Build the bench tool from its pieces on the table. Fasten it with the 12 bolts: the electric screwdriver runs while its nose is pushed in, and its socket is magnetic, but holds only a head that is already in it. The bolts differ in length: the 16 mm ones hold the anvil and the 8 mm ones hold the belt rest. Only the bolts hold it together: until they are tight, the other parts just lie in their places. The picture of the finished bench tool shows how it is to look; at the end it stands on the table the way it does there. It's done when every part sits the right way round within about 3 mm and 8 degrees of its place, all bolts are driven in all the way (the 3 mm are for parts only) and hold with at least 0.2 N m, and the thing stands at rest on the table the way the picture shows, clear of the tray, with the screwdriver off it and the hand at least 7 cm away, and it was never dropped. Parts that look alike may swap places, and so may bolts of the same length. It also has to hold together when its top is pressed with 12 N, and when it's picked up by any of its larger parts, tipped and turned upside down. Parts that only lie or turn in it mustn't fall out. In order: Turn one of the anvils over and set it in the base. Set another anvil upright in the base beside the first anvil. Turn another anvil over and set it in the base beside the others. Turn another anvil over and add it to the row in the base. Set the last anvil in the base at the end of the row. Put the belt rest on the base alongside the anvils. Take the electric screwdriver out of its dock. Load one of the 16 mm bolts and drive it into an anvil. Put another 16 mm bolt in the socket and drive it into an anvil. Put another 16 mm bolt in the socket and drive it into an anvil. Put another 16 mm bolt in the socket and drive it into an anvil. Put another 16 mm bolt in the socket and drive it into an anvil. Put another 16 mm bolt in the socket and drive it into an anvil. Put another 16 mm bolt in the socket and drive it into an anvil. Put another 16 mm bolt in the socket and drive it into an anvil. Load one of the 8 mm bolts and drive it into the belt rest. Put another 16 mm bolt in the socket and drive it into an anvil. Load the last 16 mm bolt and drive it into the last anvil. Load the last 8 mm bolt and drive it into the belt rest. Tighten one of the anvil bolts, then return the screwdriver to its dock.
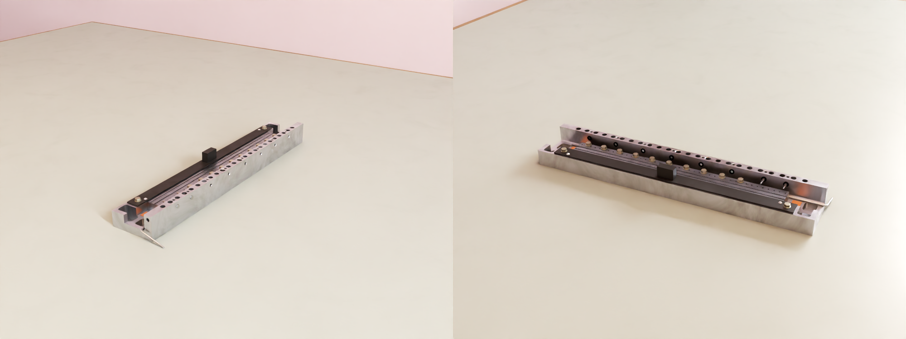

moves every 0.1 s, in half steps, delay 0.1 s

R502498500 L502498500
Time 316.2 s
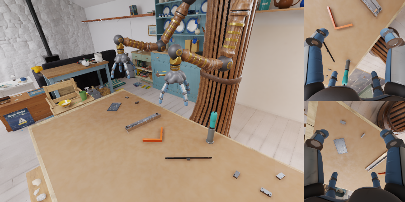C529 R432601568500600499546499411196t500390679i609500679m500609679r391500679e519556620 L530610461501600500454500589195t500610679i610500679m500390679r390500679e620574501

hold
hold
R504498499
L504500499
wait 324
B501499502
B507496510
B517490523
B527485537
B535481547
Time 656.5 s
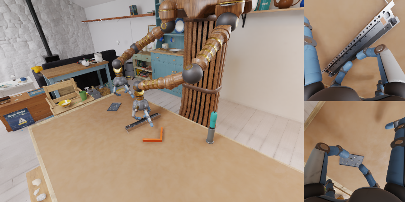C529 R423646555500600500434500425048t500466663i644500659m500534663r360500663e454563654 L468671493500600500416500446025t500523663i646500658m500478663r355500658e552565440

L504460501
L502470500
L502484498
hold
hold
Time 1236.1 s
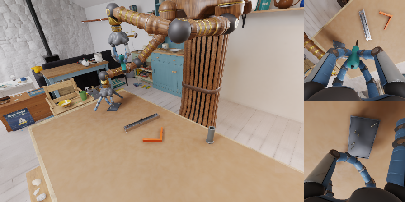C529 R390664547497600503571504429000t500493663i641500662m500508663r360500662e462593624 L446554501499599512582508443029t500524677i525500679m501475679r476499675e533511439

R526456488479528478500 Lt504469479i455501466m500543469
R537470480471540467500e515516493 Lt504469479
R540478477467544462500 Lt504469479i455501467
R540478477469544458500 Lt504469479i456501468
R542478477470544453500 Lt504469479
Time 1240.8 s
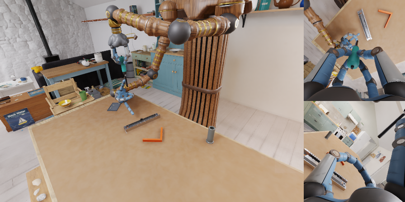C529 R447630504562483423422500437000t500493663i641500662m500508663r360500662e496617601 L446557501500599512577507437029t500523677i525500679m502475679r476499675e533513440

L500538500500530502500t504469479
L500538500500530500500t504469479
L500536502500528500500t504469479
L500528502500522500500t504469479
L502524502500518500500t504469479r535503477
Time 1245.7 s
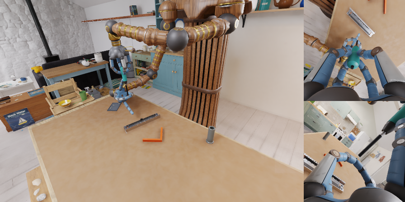C529 R446627501561481423422501437000t500493663i641500662m500508663r360500662e495617601 L444574501504599511545507411029t500524677i525500679m502475679r476499675e531521442

R504488499 Lt504469479
R504488499 Lt504469479
R504490499 Lt504469479
R504492501 Lt504469479
R502492502 Lt504469479
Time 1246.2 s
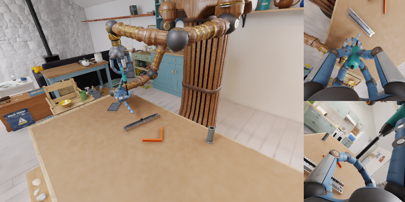C529 R446625500561481423422502437000t500493663i641500662m500508663r360500662e495617601 L444574501504599511545508411029t500524677i525500679m502475679r476499675e531521442

R502492502 L504498501t504469480m501543470
R502492502 Lt504469480
Lt504470480
Lt504470480i456501468
Lt504469480
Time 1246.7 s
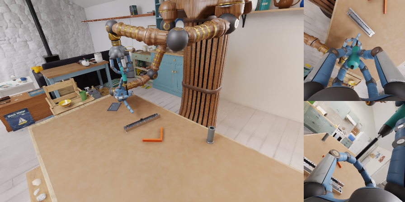C529 R446624501561481423422502437000t500493663i641500662m500508663r360500662e495617601 L444574501504599511545507411029t500524677i525500679m502475679r476499675e531521442

Lt504469479
Lt504469480r534502477
Lt504470480
R502498500 Lt504470480
R502500500 Lt504469480
R504504499 Lt504469479
R504506499 Lt504469479i455500467m500543470
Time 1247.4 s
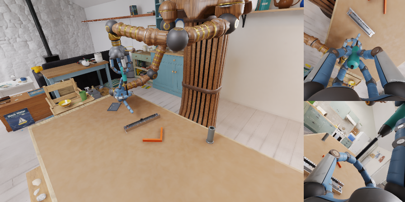C529 R446624500561481423422502437000t500493663i641500662m500508663r360500662e495617601 L444574501504599510545507411029t500524677i525500679m502475679r477499675e531521442

R504506499 Lt504469479
L504494499t504469479
Lt504469479
R504500501 Lt504469479
Lt504469479
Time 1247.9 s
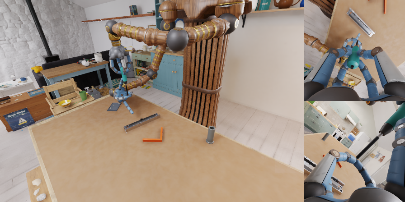C529 R446625500561481423422502437000t500493663i641500662m501508663r360500662e495617601 L444574501504599511545507411029t500523677i525500679m502475679r476499675e531521442

Lt504469479
Lt504469479
Lt504469479
Lt504469479
Lt504469479
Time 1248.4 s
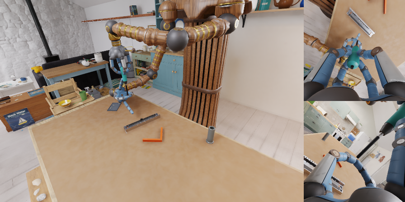C529 R446626500561481423422502437000t500493663i641500662m501508663r360500662e495617601 L444574501504599511545507411029t500523677i525500679m502475679r476499675e531521442

Lt504469479
Lt504469479
Lt504469479
Lt504469479
Lt504469479
Lt504469479m500543469
Lt504469479r534503477
Lt504469479
Lt504469479
Lt504469480
Lt504469480
Lt504469480
Lt504469480
Lt504469479
Rm499498498 Lt504469479
L504496501502500500500t504469479
Rt500501500m500499499 Lt504469479
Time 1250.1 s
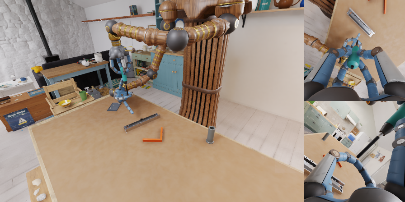C529 R446626500561481423422502437000t500493663i641500662m500508663r360500662e495617601 L445574501504599510545507411029t500524677i525500679m502475679r476499675e531521442

Rt500501500m501500500 Lt504469479
Rt500499500m500501500 Lt504469479i455500466
Rt500498499m500502500 Lt504470480
Rt500497500m500503500 Lt504469480
Rt500497500m500503500 Lt504469479i455500467
Lt504469479
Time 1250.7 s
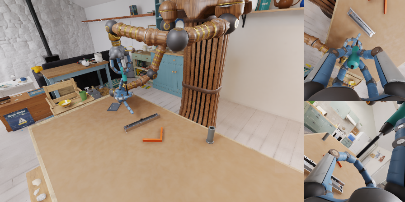C529 R446626500561481423422502437000t500491663i641500662m500510663r360500662e495617601 L445574501505599511545508411029t500524677i525500679m502475679r476499675e531521442

Lt504469479
R500500502 Lt504469479
R497500507 Lt504469479
R494502511 Lt504469479
R493504514i503500498r497500498 Lt504469479
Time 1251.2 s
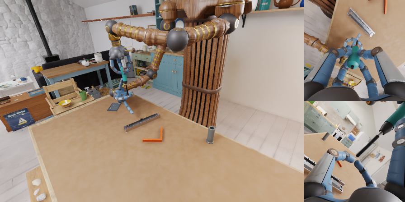C529 R446626501561481423422502437004t500489663i641500662m500512663r360500662e494617601 L445574501505599511545508411029t500524677i525500679m502475679r476499675e531521442

R488504519t500499500i504500497r496500497 Lt504469479
R480502529i504500497r496500497 Lt504469479
R480504539507498496500i502500498r498500498 L510502498500498500500t504469479
R496512548519496486500 L523514495498492502500t504469479
R520522545532494477500i501500499 L541530491498482502500t504469479e526522470
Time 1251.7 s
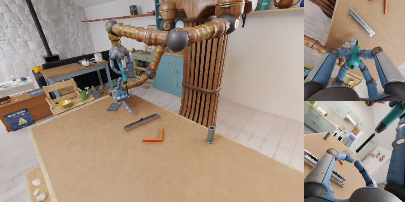C529 R441628508561481423422504437005t500488663i645500659m500512663r355500659e491616603 L445575501505599511546508412029t500524677i525500679m502475679r476499675e532522442

R544528536542492469500i501500499 L556546486500476500500t504469479
R555528527548492465500e549516510 L566558484500472500500t504469479
R554528523544494466500 L568566484500468502500t504469479i455500466
R545526521538494469500 L570566483500466502500t504469479
R539522518531496475500 L574566484500466502500t504469479e563552460
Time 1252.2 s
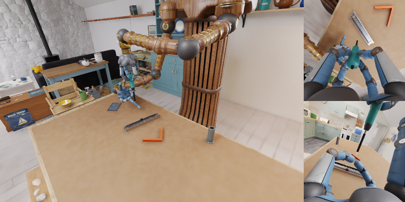C529 R450636517561493421433549444005t500488663i646500658m500512663r354500658e505620605 L459589498500599511565508425029t500524677i525500679m502475679r476499675e544532431

R532516514525496482500 L572562485500470500500t504469479
R527512511518496488500 L565560486500478500500t504469479
R518506506512498491500 L555558488500486500500t504469479e547542480
L543552489t504469479
L531542491t504469479i455500467
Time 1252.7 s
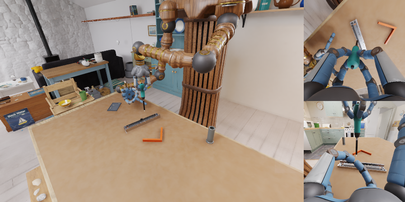C529 R457640521563500422444570455005t500488663i646500658m500512663r354500658e513622602 L475605494496599510581509442029t500524677i525500679m502475679r476499675e560546422

R502500500 L522534495t504469479
L514532497t504469479
L506530501t504469479e504512501
L502526502t504469479
L504520499t504469479
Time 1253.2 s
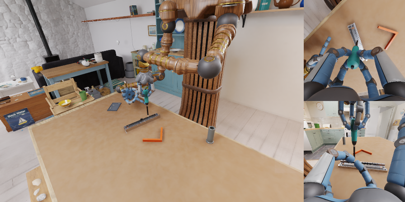C529 R458641521563500422445571456005t500488663i646500658m500512663r354500658e513623603 L481617492496599510582509443029t500524677i525500679m502475679r476499675e565552421

L504510499t504469479
Lt504469479
L502498502t504469479
Lt504469479
Lt504469479
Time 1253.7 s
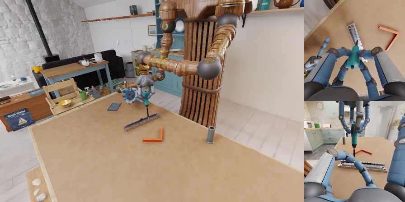C529 R458641521563500422445571456005t500488663i646500658m500512663r354500658e513623603 L481621493496599510582509443029t500524677i525500679m502475679r476499675e566554421

Lt504469479i455501467
L504496499t504469479
Lt504469479
Lt504469479
Lt504469479
Lt504469479
Lt504469479
Lt504469479
Lt504469479
Lt504469479
Lt504469479
Lt504469479
Lt504469479
Lt504469479
Lt504469479
Lt504469479
Lt504469479
Lt504469479
Lt504469479
Lt504469479
Lt504469479
Lt504469479
Lt504469479
Lt504469479
Lt504469479
Lt504469479
Lt504469479
Lt504469479
Lt504469479
Lt504469479
Lt504469479m500543470
Lt504469479
L502500500t504469479
L504504499t504469479
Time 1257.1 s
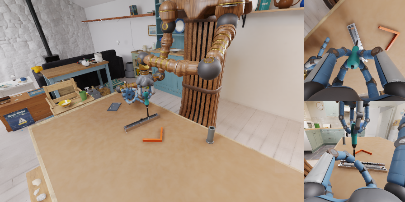C529 R458641521563500422445571456005t500488663i646500658m500512663r354500658e513623603 L481621492496599510582509443029t500524677i525500679m502475679r476499675e566554421

L504506501t504469479
L504504501t504469479
Lt504469479
L504500499t504469479
L504502499t504469479
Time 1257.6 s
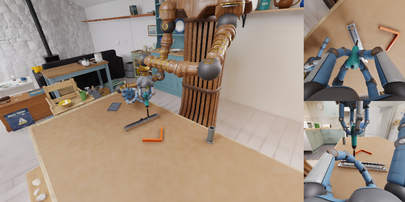C529 R458641521563500422445571456005t500488663i646500658m500512663r354500658e513623603 L481623493496599510582509443029t500524677i525500679m502475679r476499675e566555422

Lt504469479
L504502499t504469479
L502504500t504469479
Lt504469480
Lt504470480i456500468
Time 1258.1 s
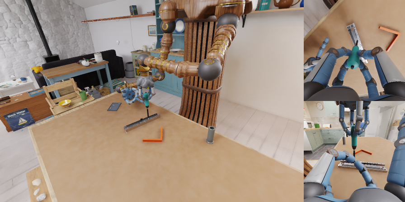C529 R458641521563500422445571456005t500488663i646500658m500512663r354500658e513623603 L481624492496599510582509443029t500523677i525500679m502475679r476499675e566555422

Lt504470480
Lt504469479i456501467
Lt504469479i455501467
Lt504469479
Lt504470480i456501468r535502477
Lt504470480
Lt504469480
Lt504469479
Lt504469479
Lt504469480
Lt504469480
Lt504470480
Lt504470480
Lt504469480
Lt504469479i456500468
Lt504470480
Lt504470480
Lt504469479
Lt504469479
Lt504469479
Lt504469480
Lt504469480
Lt504470480
Lt504470480
Lt504469480
Lt504469479
Lt504470480
Lt504470480
Lt504469480
Lt504469479
Lt504470480
Lt504470480
Lt504469480
Lt504469479
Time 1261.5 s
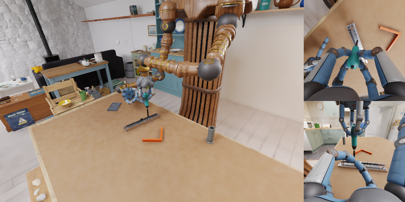C529 R458641521563500422445571456005t500488663i646500658m500512663r354500658e513623603 L481624492496599510582509443029t500523677i525500679m502475679r476499675e566555422

Lt504470480
Lt504469479i455500467
L504494501t504469479
L504492501t504469479
L502490500t504469479
